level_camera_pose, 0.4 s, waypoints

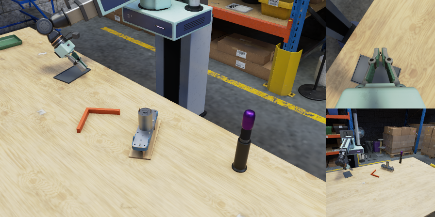R -358 697 1296, 63 77 -12, -17 -1 -98, 6. Base. Camera 753, 0 58 81, 100 0 0
R410674574563577488483499402006 B500500500

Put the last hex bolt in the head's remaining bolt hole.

R437671552536593509528498404000
